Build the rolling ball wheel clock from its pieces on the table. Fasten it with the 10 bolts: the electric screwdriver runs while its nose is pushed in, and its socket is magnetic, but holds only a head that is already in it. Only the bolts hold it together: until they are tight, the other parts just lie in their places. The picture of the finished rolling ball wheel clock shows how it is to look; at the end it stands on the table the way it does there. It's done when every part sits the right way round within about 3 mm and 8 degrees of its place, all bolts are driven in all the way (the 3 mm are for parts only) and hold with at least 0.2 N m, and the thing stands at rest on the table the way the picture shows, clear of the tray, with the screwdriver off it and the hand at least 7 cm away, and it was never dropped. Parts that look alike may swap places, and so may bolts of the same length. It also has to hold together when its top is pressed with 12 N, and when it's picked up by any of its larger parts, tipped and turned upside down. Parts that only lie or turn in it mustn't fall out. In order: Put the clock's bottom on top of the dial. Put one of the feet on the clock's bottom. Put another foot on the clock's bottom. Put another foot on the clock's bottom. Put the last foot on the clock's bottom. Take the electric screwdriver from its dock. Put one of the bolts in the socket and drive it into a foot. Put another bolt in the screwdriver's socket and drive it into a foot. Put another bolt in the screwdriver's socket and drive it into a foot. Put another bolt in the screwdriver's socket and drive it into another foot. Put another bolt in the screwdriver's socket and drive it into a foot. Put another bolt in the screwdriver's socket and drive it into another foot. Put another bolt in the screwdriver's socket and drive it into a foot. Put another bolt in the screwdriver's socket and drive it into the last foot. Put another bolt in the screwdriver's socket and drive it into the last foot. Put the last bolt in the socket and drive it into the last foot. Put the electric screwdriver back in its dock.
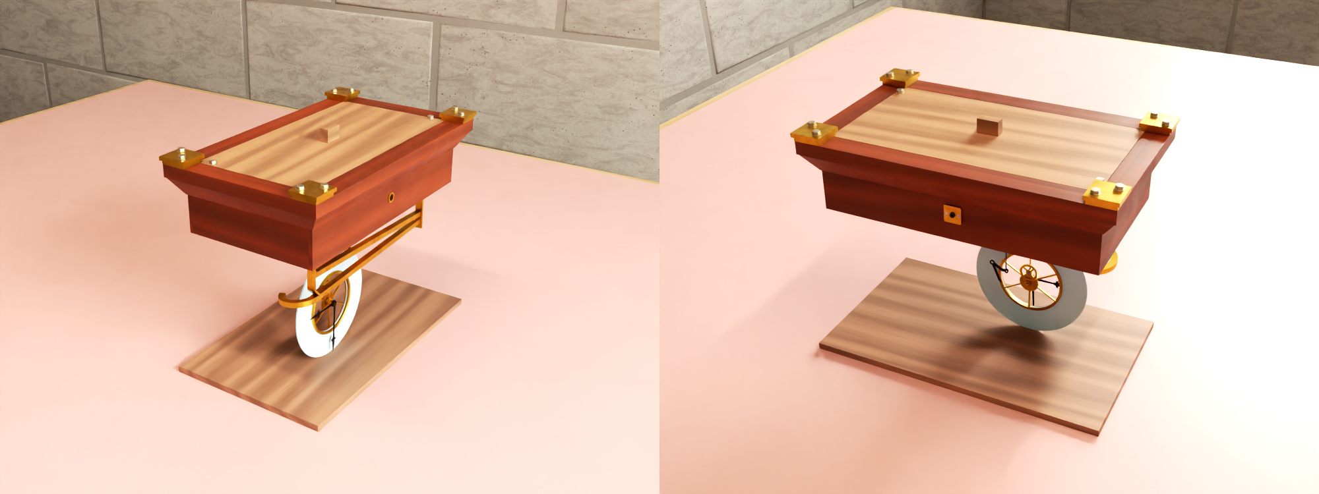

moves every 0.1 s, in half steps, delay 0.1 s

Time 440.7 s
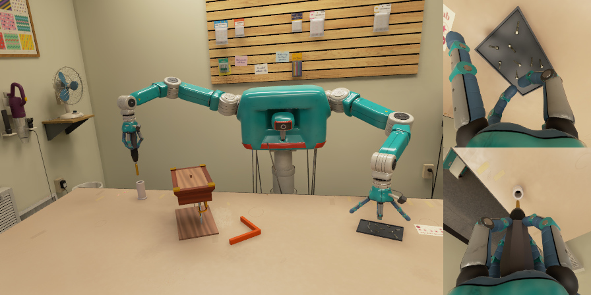C516 R386595619500600500400500508025t500480622i520500622m500519623r482500622e432532674 L636651512500600500460500408008t500511611i592500612m500490611r405500609e679579568

Rm501464474 L504506495m500499500r499500499
Rm501464474 L504514491500498500500
Rm501464474 L506522485
Rm501464474 L507524484498498499500
Rm501464474 L508524486
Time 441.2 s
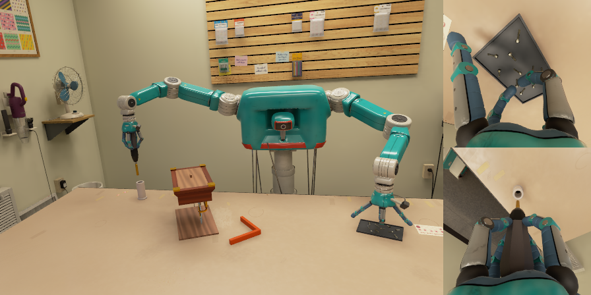C516 R386595619500600500400500508025t500480622i520500622m500519623r482500622e432532674 L637657509500600500461500408009t500511611i592500612m500489611r404500609e675581567

Rm501464474 L509520491500498500500
Rm501464474 L503514497
Rm501464474 L502506501
Rm501464474
Rm501464474
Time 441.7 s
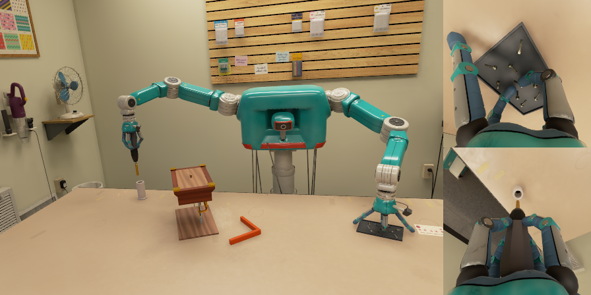C516 R386595619500600500400500508025t500480622i520500622m500519623r482500622e432532674 L639661508500600500462500408009t500511611i592500612m500489611r404500608e673583567

Rm501464474
Rm501464474
Rm501464474
Ri467499478m501464474
Ri467499478m501464474 L499498502
Ri467499478m501464474r532499478 L499500502
Ri467499478m501464474r532499478
Ri467499478m501464474r532499478 L500500500
Ri467499478m501464474r532499478 L500502500
Ri467499478m501464474r532499478 L499504502
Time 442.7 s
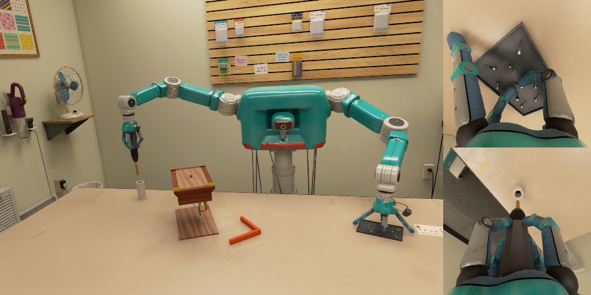C516 R386595619500600500400500508025t500480622i520500622m500519623r482500622e432532674 L638661508500600500462500408009t500511611i592500612m500489611r404500608e673584567

Ri467499478m501464474r532499478 L499504502
Ri467499478m501464474r532499478 L502498501
Ri467499478m501464474r532499478 L501496503
Ri467499478m501464474r532499478 Lt500501501
Ri467499478m501464474r532499478
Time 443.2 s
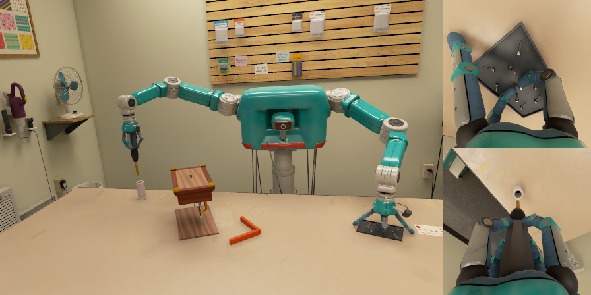C516 R386595619500600500400500508025t500480622i520500622m500519623r482500622e432532673 L638662508500600500462500408008t500511611i592500612m500489611r404500608e673584567

Ri467499478m501464474r532499478
Ri467499478m501464474r532499478
Ri467499478m501464474r532499478 Lt500501500
Ri467499478m501464474r532499478
Ri467499478m501464474r532499478
Ri467499478m501464474r532499478
Ri467499478m501464474r532499478
Ri467499478m501464474r532499478
Ri467499478m501464474r532499478
Ri467499478m501464474r532499478
Ri467499478m501464474r532499478
Ri467499478m501464474r532499478 L500498500
Ri467499478m501464474r532499478 L499498502t500496500i504500496m500504500
Ri467499478m501464474r532499478 L499498502
Ri467499478m501464474r532499478 Lt500495500m500505500
Ri467499478m501464474r532499478 Lt500495500m500505500
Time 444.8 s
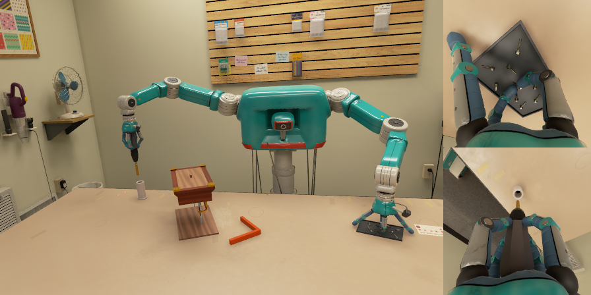C516 R386595619500600500400500508025t500480622i520500622m500519623r482500622e432532674 L638662508500600500462500408002t500508611i592500612m500493611r404500608e673584567

Ri467499478m501464474r532499478 Lt500496500m500504500
Ri467499478m501464474r532499478 Lt500500499m500501499
Ri467499478m501464474r532499478 Lt500498498i503500498m500505496r503500503
Ri467499478m501464474r532499478 Lt500498497i501500499r505500504
Ri467499478m502464474r532499478 Lt500497498i499500501r505500504
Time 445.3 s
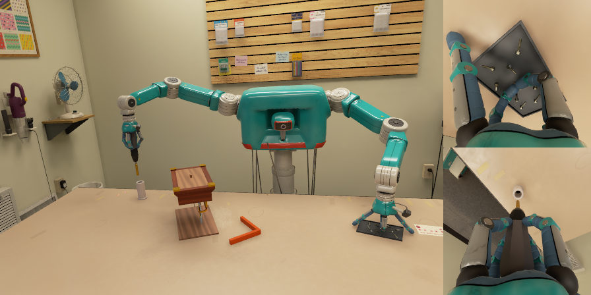C516 R386595619500600500400500508025t500480622i520500622m500519623r482500622e432532674 L638662508500600500462500408000t500506610i593500611m500494610r406500610e673584567

Ri467499478m502464474r532499478 Lr504500504
Ri467499478m502464474r532499478 Lt500496498i496500503m500506497r505500504
Ri467499478m502464474r532499478 Lm500506496r505500504
Ri467499478m502464474r532499478 L502494501i496500503
Ri467499478m502464474r532499478 L503490499t500497498i495500503m500505497
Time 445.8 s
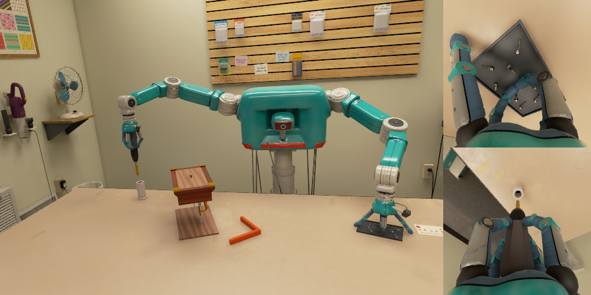C516 R386595619500600500400500508025t500480622i520500622m500519623r482500622e432532674 L638662508500600500462500408000t500505610i589500615m500494611r411500615e673584567

R502494501i467499478m502464474r532499478 L503484499t500498498m500504497
Ri467499478m502464474r532499478 L503478499t500498499i497500502m500503498r501500501
Ri467499478m502464474r532499478 L502476501i498500501
Ri467499478m502464474r532499478 L502476501t500499499r498500498
Ri467499478m502464474r532499478 L502484501i499500500
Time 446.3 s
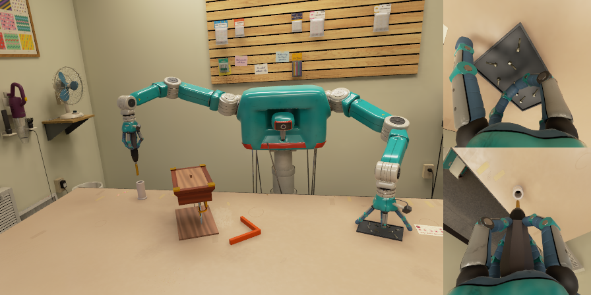C516 R386595619500600500400500508025t500480622i520500622m500519623r482500622e432532674 L638657508500600500462500408000t500505611i584500618m500494611r412500616e674582566

Ri467499478m502464473r532499478 L499492502i502500499r497500498
Ri467499478m502464473r532499478
Ri467499478m502464474r532499478 Li503500498m500502499
Ri467499478m502464474r532499478
Ri467499478m502464473r532499478 Lr498500498
Ri467499478m502464473r532499478 Li501500499
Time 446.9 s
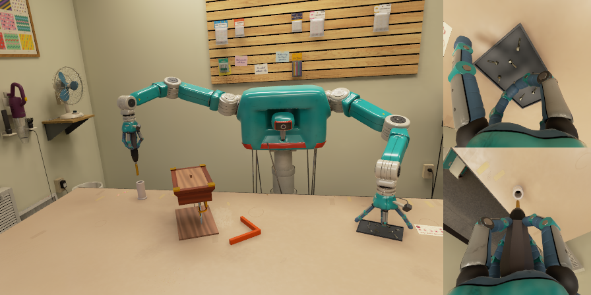C516 R386595619500600500400500508025t500480622i520500622m500519623r482500622e432532674 L638657508500600500462500408000t500506611i586500616m500495611r410500614e674581566

Ri467499478m502464473r532499478
Ri467499478m502464473r532499478
Ri467499478m502464473r532499478 Li501500500
Ri467499478m502464473r532499478
Ri467499478m502464473r532499478
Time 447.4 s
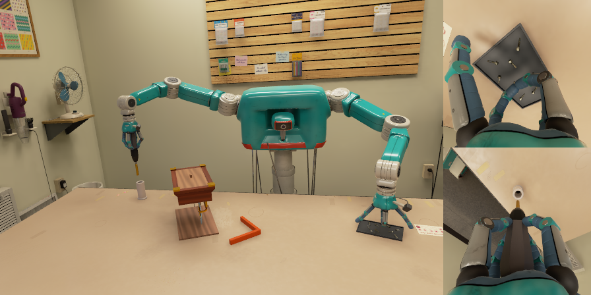C516 R386595619500600500400500508025t500480622i520500622m500519623r482500622e432532674 L638657508500600500462500408000t500506611i588500615m500495611r413500616e674581566

Ri467499478m502464473r532499478
Ri467499478m502464473r532499478 Li501500499
Ri467499478m502464473r532499478
R501490503i467499478m502464473r532499478 L502492501
R501486503i467499478m502464473r532499478 L501484503499500502500i499500500
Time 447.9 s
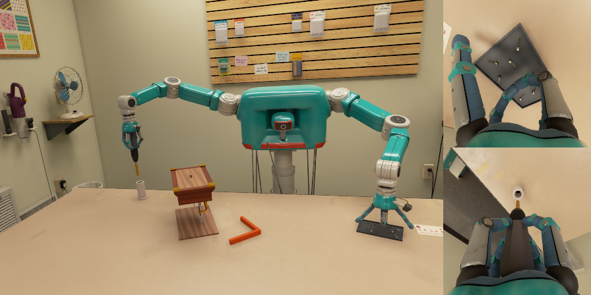C516 R386595619500600500400500508025t500480622i520500622m500519623r482500622e432532674 L638657508500600500462500408000t500506611i589500615m500495611r413500616e674581566

R504476500i467499478m502464473r532499478 L495472507499498506500i499500500
R512468499500502500500i467499478m502464473r532499478 L485462513501498512500
R523458493499504497500i467499478m502464473r532499478 L471454522505496519500
R537450486500506496500i467499478m502464473r532499478 L455450528507494529500
R554442478499510493500i467499478m502464473r532499478 L442450533509492539500
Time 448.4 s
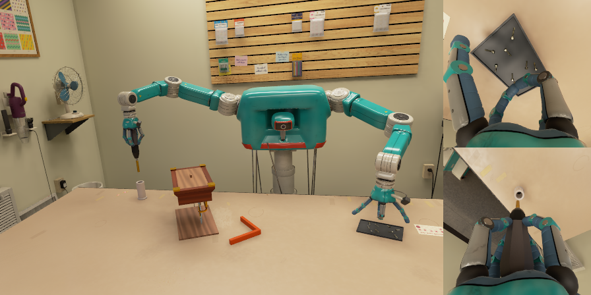C516 R389588617502600500401502510025t500480622i520500622m500519623r482500622e433531675 L633648511488599502464497407000t500506611i588500615m500495611r413500616e680578568

R568440471498512490500i467499478m502464473r532499478 L438454536511492544500
R577438464499514488500i467499478m502464473r532499478 L434454541512492547500
R578438462500514489500i467499478m502464473r532499478 L434456545514492548500
R578442462500514489500i467499478m502464473r532499478 L433456547514492548500
R577448464499514487500i467499478m502464473r532499478 L430454544515492546500
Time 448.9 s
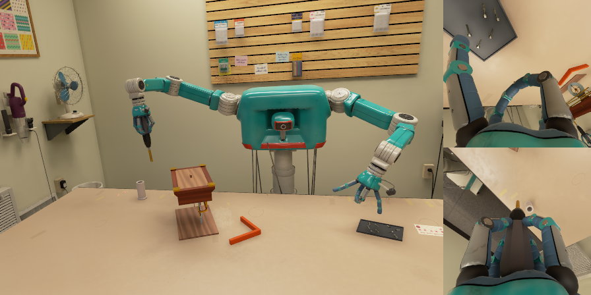C516 R409573608510599499403510522025t500480622i520500622m500519623r482500622e433530674 L613636522448585509474494404000t500506611i588500615m500495611r413500616e686583574

R582454462499514487500i467499478m502464473r532499478 L429452543515494546500
R585464461500514489500i467499478m502464473r532499478 L431452546515494546500
R590476459500514489500i467499478m502464473r532499478 L437456544516494544500
R594486461500512489500i467499478m502464473r532499478 L444464537513496539500
R590494463501512487500i467499478m502464473r532499478 L457472527509498528500
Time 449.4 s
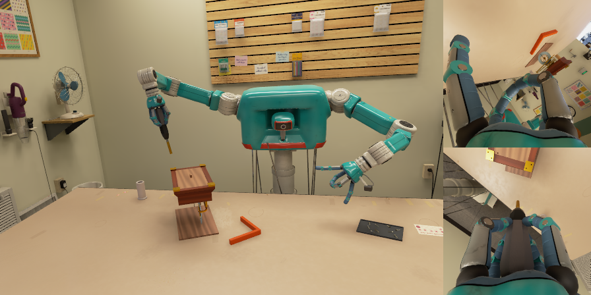C516 R433565597521598497409520535025t500480622i520500622m500519623r482500622e431530667 L594623534417554514482498402000t500506611i588500615m500495611r413500616e687593580

R590496463501514487500i467499478m502464473r532499478 L472478518506498520500
R591494462501514487500i467499478m502464473r532499478 L484488511t500498499
R592492460503514488500i467499477m502464473r532499478 L496494505500500504500
R589494456503514488500i467499478m502464473r532499478e498500449 L499496502
R587496456501514487500i467499478m502464473r532499478
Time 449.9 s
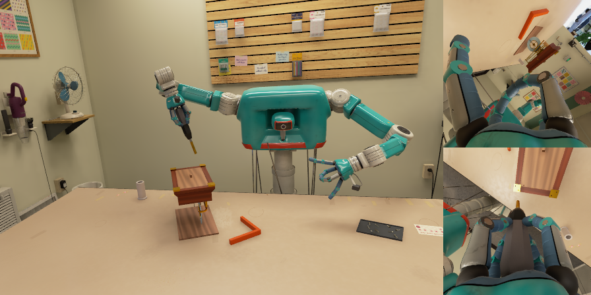C516 R459565586531595497416529547025t500480622i520500622m500519623r482500622e430532656 L588620537411542515483499401000t500505611i588500615m500495611r413500616e686596581

R587494457501514487500i467499478m502464473r532499478
R590492459503512488500i467499477m502464473r532499478
R591492457503512488500i467499477m502464473r532499478
R596494455503514488500i467499477m502464473r532499478
R596496455503514488500i467499478m502464473r532499478
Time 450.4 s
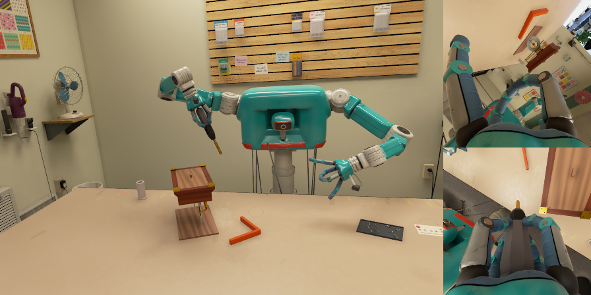C516 R484564574541591495427536558025t500481622i520500622m500519623r482500622e432533638 L588620537411542515483499401000t500505611i588500615m500495611r413500616e686596581

R597496453503512488500i467499477m502464473r532499478
R592496455503512488500i467499477m502464473r532499478e527498429
R588494460506512487500i467499477m502464473r532499478
R585490461506512487500i467499477m502464473r532499478
R587492457503514488500i467499477m502464473r532499478
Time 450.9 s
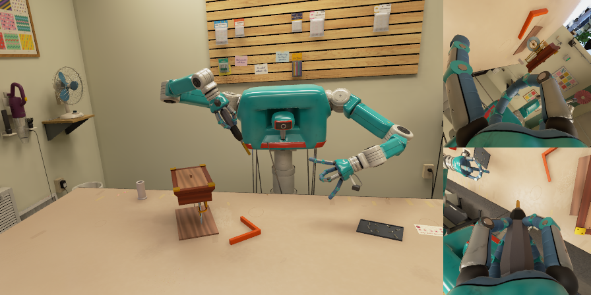C516 R510564561550586494438540568025t500481622i520500622m500519623r482500622e440534618 L588620537411542515483499402000t500505611i588500615m500495611r413500616e685596581

R590492455503512488500i467499477m502464473r532499478
R591494457506512487500i467499477m502464473r532499478
R593494458506512487500i467499477m502464473r531499478e554496441
R591494462505510489500i467499477m502464473r531499478
R584502467504510491500i467499477m502464473r531499478
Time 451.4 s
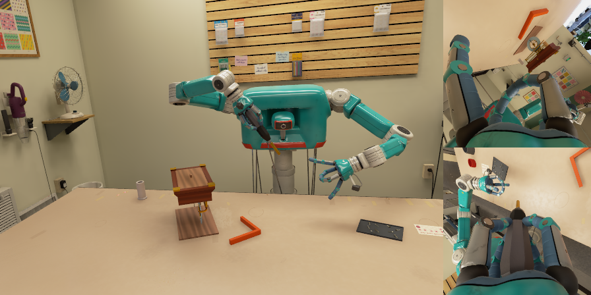C516 R536564549558581493451542576025t500481622i520500622m500519623r482500622e455534600 L588620537411542515483499402000t500505611i588500615m500495611r413500616e686596581

R574514476501508492500i467499477m502464473r531499478
R562528484501504494500i467499477m503464473r531499478
R553536489i467499477m503464473r531499478
R544540493500502500500i467499477m503464473r531499478
R537538496500502500500i467499477m503464473r531499478
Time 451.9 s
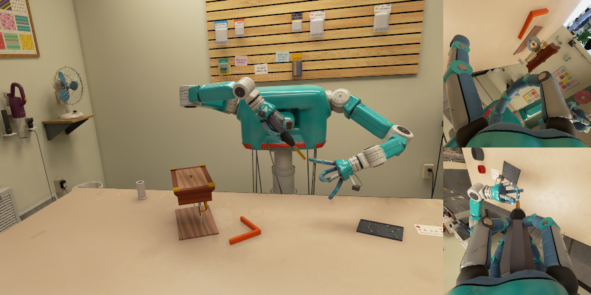C516 R555572543562578492457543579025t500481622i520500622m500519623r482500622e466538591 L588620537411542515483499402000t500505611i588500615m500495611r413500616e686596581

R528530497i467499477m503464473r531499478
R518520499i467499477m503464473r531499478
R508508501i467499477m503464473r531499478
R503500503i467499477m503464473r531499478
Ri467499477m503464473r531499478
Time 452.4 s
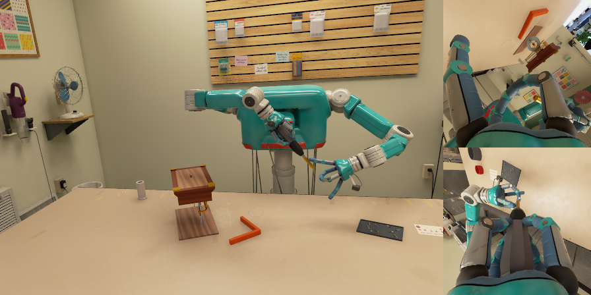C516 R560579542562578491457543580025t500481622i520500622m500519623r482500622e469540589 L588620537411542515483499402000t500505611i588500615m500495611r413500616e686596581

Ri467499477m503464473r531499478
Ri467499477m503464473r531499479
Ri467499477m503464473r531499479
Ri467499477m503464473r531499479
Ri467499477m503464473r531499479
Ri466499477m503464473r531499479
Ri466499477m503464473r531499479
Rt501524486i466499477m503464473r531499479
Rt501524486i466499477m503464473r531499479
Rt501524486i466499477m503464473r531499479
Rt501524486i466499477m503464473r531499479
Rt501524486i466499477m503464473r531499479
Rt501524486i466499477m503464473r531499479
Rt501524486i466499477m503464473r531499479
Rt501524486i466499477m503464473r531499479
Rt501524486i466499477m503464473r531499479 Lt500498498
Rt501524486i466499477m503464473r531499479
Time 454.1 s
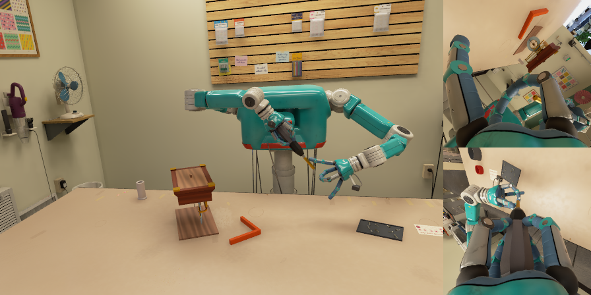C516 R560579542562578491457543580025t500480622i520500622m500519623r482500622e469540589 L588620537411542515483499402000t500505611i588500615m500495611r413500616e686596581

Rt501524486i466499477m503464473r531499479
Rt501524486i466499477m503464473r531499479
Rt501524486i466499477m503464473r531499479
R501498503t501524486i466499477m503464473r531499479
R506506501t501524486i466499477m503464473r531499479
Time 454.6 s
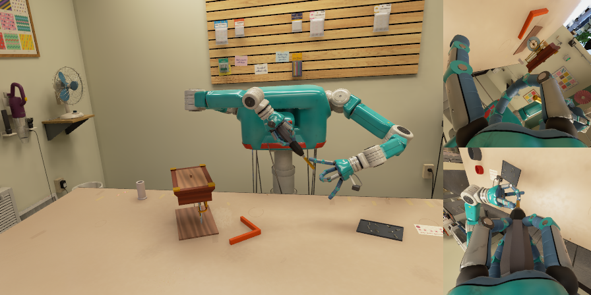C516 R560580542562578491457543580025t500480622i520500622m500519623r482500622e469541589 L588620537411542515483499402000t500505611i588500615m500495611r412500616e686596581

R513516499t501524486i466499477m503464473r531499479
R515522500t501524486i466499477m503464473r531499479
R515524500t501524486i466499477m503464473r531499479
R513518501t501524486i466499477m503464473r531499479
R508510501t501524486i466499477m503464473r531499479
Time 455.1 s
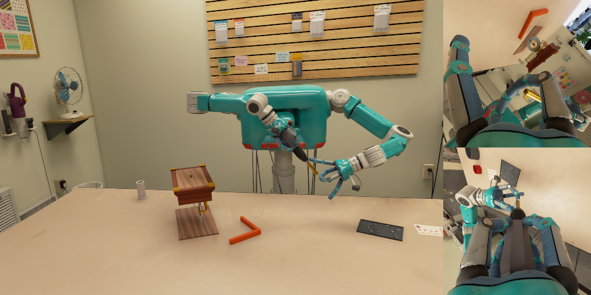C516 R564586541562578491457543580025t500481622i520500622m500519623r482500622e472544587 L588620537411542515483499402000t500505611i588500615m500495611r412500616e686596581

R507504503t501524486i466499477m503464473r531499479 L501494503
R505500504t501524486i466499477m503464473r531499479
R503498503t501524486i466499477m503464473r531499479
R501498503i466499476m503464473r531499479
Ri466499476m503464473r531499479
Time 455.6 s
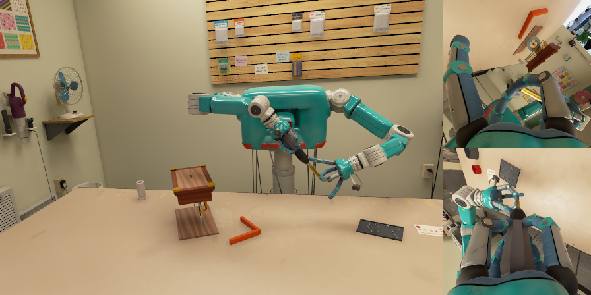C516 R565588541562578491457543580025t500481622i520500622m500519623r482500622e472544587 L588619537411542515483499402000t500506611i588500615m500495611r412500616e686596581

R500498500i466499476m503464473r531499479
R501498503i466499476m503464473r531498479
R502498505i466499476m503464473r531498479
R500498504i466499476m503464473r531498479 Lm500501499
R500498500i466499476m503464473r531498479
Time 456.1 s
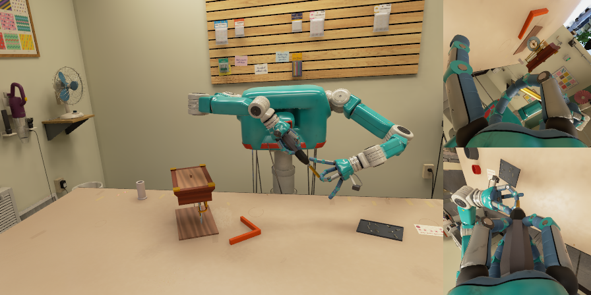C516 R565588541562578491458543580025t500480622i520500622m500519623r482500622e472545587 L588619537411542515483499402000t500506611i588500615m500495611r412500615e686596581

R502498501i466499476m503464473r531498479
R504498502i466499476m503464473r531498479
R504498502i466499476m503464473r531498479 Lm500502499
R503498503496494500500i466499476m503464473r531498479
R501496503477470503500i466499476m503464473r530498479
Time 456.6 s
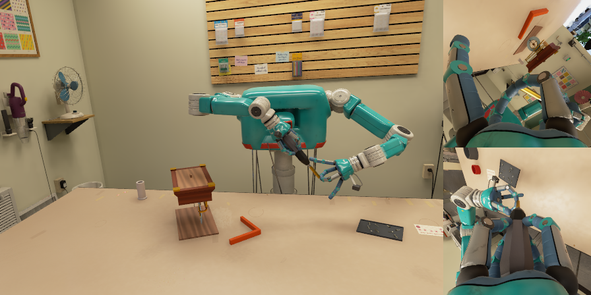C516 R566589541562578491456544579025t500481622i520500622m500519623r482500622e473545586 L588619537411542515483499402000t500505610i588500615m500494611r412500615e686596581

R501494503463450505500i466499476m503464473r530498479
R502496501470460504500i466499476m503464473r530498479 Lt500499499
R504500502479472504500i466499476m503464473r530498479
R503498503471460507500i466499476m503464473r530498479
R501494503462448507500i466499476m503464473r530498479
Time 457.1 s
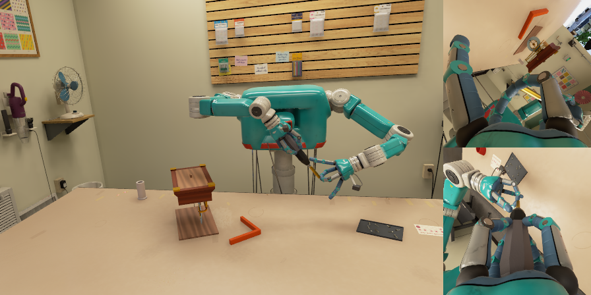C516 R566589541561579492429558540025t500481622i520500622m500519623r482500622e473548586 L588620537411542515483499402000t500505610i588500615m500494611r412500615e686596581

R502496501470460504500i466499476m503464473r530498479
R504498502479472504500i466499476m503464473r530498479
R501494503472460505500i466499476m503464473r530498479 Lt500499500
R501494503462448507500i466499476m503464473r530498479
R501496503470460504500i466499476m503464473r530498479
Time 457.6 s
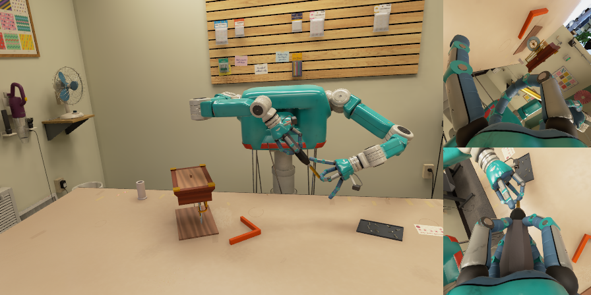C516 R566588541559580493419558490025t500481622i520500622m500519623r482500622e474550585 L588619537411542515483499402000t500505610i588500615m500494611r412500615e686596581

R504498502482476501500i466499476m503464473r530498479 Lm500503498
R504498502486480502500t501524486i466499476m503464473r530498480
R504498502486482502500t501524486i466499476m503464473r530498480
R500494504i466499476m503464473r530498479
R498492505498498499500i466499476m503464473r530498479
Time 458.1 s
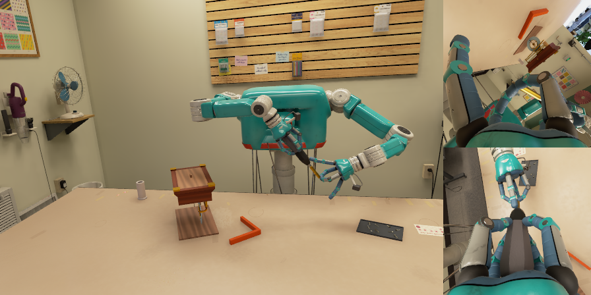C516 R566588541559581492422554468025t500481622i520500622m500519623r482500622e475551585 L588619537411542515483499402000t500505611i588500615m500494611r412500615e686596581

R494488504i466499476m503464473r530498479
R492486503t501524486i466499476m503464473r530498480
R492480503t501524486i466499476m503464473r530498480
R489476504t501524486i466499476m503464473r530498480e494486504
R489478504t501524486i466499476m503464473r530498480
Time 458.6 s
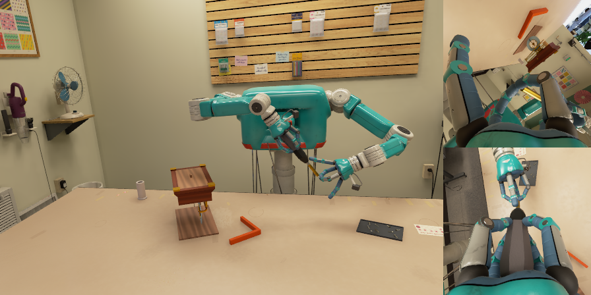C516 R564585541559581492422554468025t500481622i520500622m500519623r482500622e473549586 L588619537411542515483499402000t500505611i588500615m500495611r412500615e686596581

R492482503t501524486i466499476m504464473r530498480
R495488502t501524486i466499476m504464473r530498480 L499498502m500502499
Rt501524486i466499476m504464473r530498480
Rt501524486i466499476m504464473r530498480
Rt501524485i466499476m504464473r530498480
Rt501524485i466499476m504464473r530498480 Lt500499499
Rt501524486i466499476m504464473r530498480
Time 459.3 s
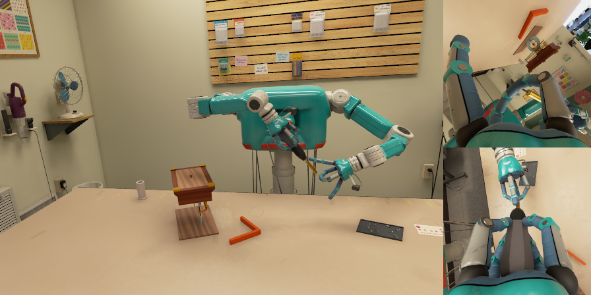C516 R563584541559581492422554468025t500481622i520500622m500519623r482500622e472548586 L588620537411542515483499402000t500505610i588500615m500496610r412500615e686596581

Rt501524486i466499476m504464473r530498480
Rt501524486i466499476m504464473r530498480
Rt501524485i466499476m504464473r530498480
Rt501524485i466499476m504464473r530498480
Rt501524485i466499476m504464473r530498480
Rt501524486i466499476m504464474r530498480
Rt501524486i466498476m504464474r530498480
Rt501524485i466498476m504464473r530498480
Rt501524485i466498476m504464473r530498480
Rt501524485i466498476m504464473r530498480
Rt501524486i466498476m504464474r530498480
Rt501524486i466498476m504464474r530498480
Rt501524485i466498476m504464473r530498480
Rt501524485i466498476m504464473r530498480
Rt501524485i466498476m504464473r530498480
Rt501524486i466498476m504464473r530498480
Rt501524486i466498476m504464473r530498480
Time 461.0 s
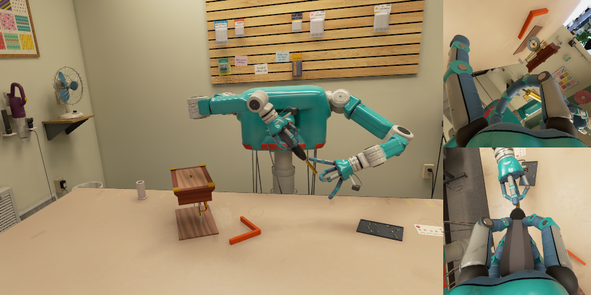C516 R563584541559581492422554468025t500481622i520500622m500519623r482500622e472548586 L588620537411542515483499402000t500505610i588500615m500496610r411500615e686596581

Rt501524486i466498476m504464473r530498480
Rt501524485i466498476m504464473r530498480
Rt501524485i466498476m504464473r530498480 L502498501
R494488504t501524485i466498475m504464473r530498480 L508496501
R487480505t501524485i466498475m504464473r530498480 L515496500
R477468507t501524485i466498475m504464473r530498480 L528500497499500497500
R465458511502500501500t501524485i466498475m504464473r530498480 L539504491499500493500r497500497
R450452515503502503500t501524486i466498476m504464473r530498480 L554508482497500483500t500501500i502500499m500499500
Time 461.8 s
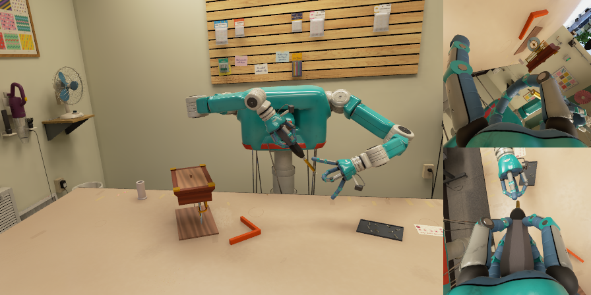C516 R559579542559581493422554468025t500481622i520500622m500519623r482500622e468546588 L593620536411544515483499401000t500505610i588500615m500496610r411500614e688595582

R436452520504506506500t501524486i466498476m504464473r530498480 L562514473494502473500t500505501i506500496m500495501r494500495
R427456527507510510500t501524485i466498475m504464473r530498480 L570522465490502463500t500507501i508500494m500492501
R425464532510512513500t501524485i466498475m504464473r530498480 L573526462489502456500t500507501i506500496
R421470535511514516500t501524485i466498475m504464473r530498480 L581528461489502451500t500504500i504500497r495500495
R418472536512516516500t501524485i466498475m504464473r530498480e459466543 L582530464488502449500r497500497
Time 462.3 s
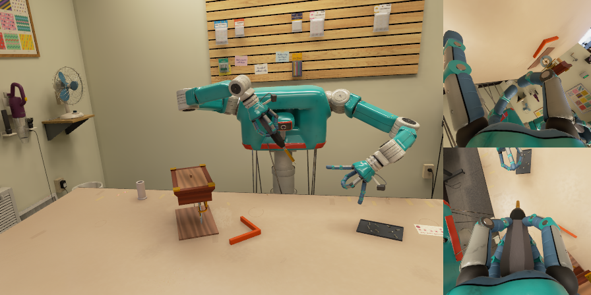C516 R540569548551586493415548478025t500481622i520500622m500519623r482500622e457538598 L612627527430570512481498402009t500512611i595500609m500489611r407500611e692583578

R414474536512516516500t501524485i466498475m504464473r530498480 L579530460488502449500r497500497
R413476538511516516500t501524485i466498475m504464473r530498480 L576530457488504449500m500499500r498500498
R415480539511516516500t501524485i466498475m504464473r530498480 L576534457489504447500r498500498
R417480540510516517500t501524485i466498475m504464473r530498480 L573532458488502449500
R416482542508518517500t501524485i466498475m504464473r530498480 L566536466490502454500r498500498
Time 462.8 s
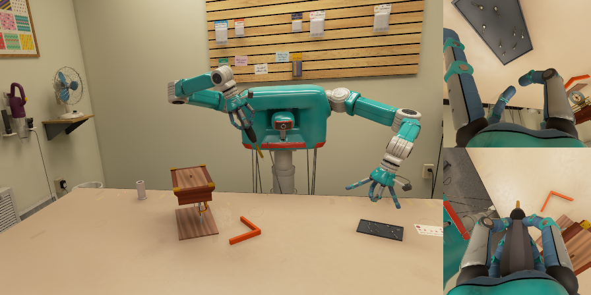C516 R515564558536593496407536497025t500481622i520500622m500519623r482500622e446532611 L635637515472596505477498403012t500513611i596500608m500487611r407500612e687575572

R418486542508518517500t501524485i466498475m504464473r530498480 L556540472493504462500r498500498
R418490542508516517500t501524485i466498475m504464473r530498480e473484556 L541540481494502473500r498500498
R417490540507516518500t501524485i466498475m504464473r530498480 L529538489495500482500r496500496
R416488542505518518500t501524485i466498475m504464473r530498480 L514528498
R416490542506518516500t501524485i466498475m504464473r530498480 L503516499499500497500
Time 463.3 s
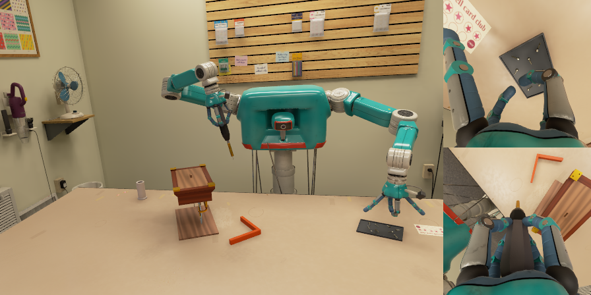C516 R492562568519598497403520515025t500481622i520500622m500519623r482500622e438528627 L648649509499600500476500403012t500513611i596500608m500487611r409500613e683577570

R413494543505518518500t501524485i466498475m504464473r530498480 L499506502
R417496540505518518500t501524485i466498475m504464473r530498480
R429502537504516515500t501524485i466498475m504464473r530498480
R441510531503512512500t501524485i466498475m504464473r530498480
R457518523502508510500t501524485i466498475m504464473r530498480
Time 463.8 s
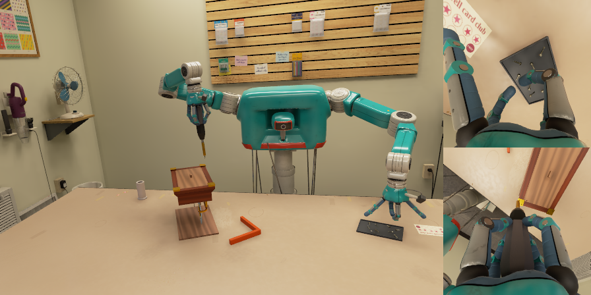C516 R469563579504600500405504531025t500481622i520500622m500519623r482500622e433529641 L648651509500600500476500403012t500513611i596500608m500487611r408500612e682578570

R474518515499506506500t501524485i466498475m504464473r530498480
R488514508t501524485i466498475m504464473r530498480
R498508504t501524485i466498475m504464473r530498480
Rt501524485i466498475m504464473r530498480
R502496501t501524485i466498475m504464473r530498480
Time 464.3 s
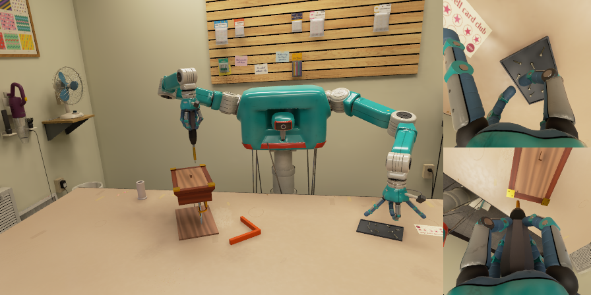C516 R464569581501600500406501535025t500480622i520500622m500519623r482500622e432530644 L648651509500600500476500403012t500513611i596500608m500487611r408500612e682578570

Rt501524485i466498475m504464473r530498480
Rt501524485i466498475m504464473r530498480
Rt501524485i466498475m504464473r530498480
Rt501524485i466498475m504464473r530498480
Rt501524485i466498475m504464473r530498480
Rt501524485i466498475m504464473r530498480
Rt501524485i466498475m504464473r530498480
Rt501524485i466498475m504464473r530498480
Rt501524485i466498475m504464473r530498480
Rt501524485i466498475m504464473r530498480
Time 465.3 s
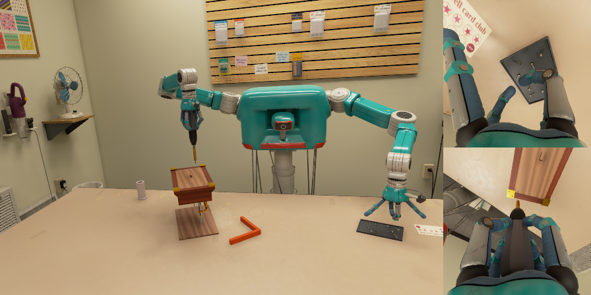C516 R464569581501600500406501535025t500480622i520500622m500519623r482500622e432530644 L648651509500600500476500403012t500513611i596500608m500487611r408500612e682578570

Rt501524485i466498475m504464473r530498480
Rt501524485i466498475m504464473r530498480
R503494497502500501500t501524485i466498475m504464473r530498480
R507496490t501524485i466498475m504464473r530498480
R511498481502500501500t501524485i466498475m504464473r530498480 L500498500
R514498473503500499500t501524486i466498476m504464474r530498481e508496466
